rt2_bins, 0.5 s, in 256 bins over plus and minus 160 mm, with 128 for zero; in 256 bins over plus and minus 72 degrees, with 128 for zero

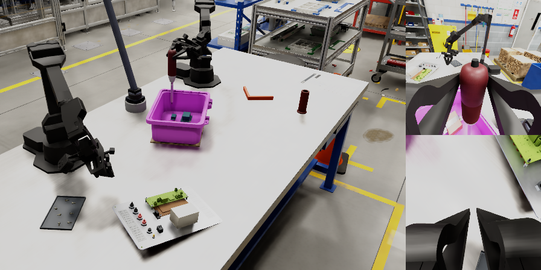R 362 -511 80, 15 39 -91, 80 -59 -13, 10. L 233 -16 316, -18 -96 -23, -98 19 0, 35. Camera 1162 -1195 852, -47 72 -52, 83 56 3

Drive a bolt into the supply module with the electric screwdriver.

0 107 48 105 106 139 104 218 124 133 86 131 127 127 159
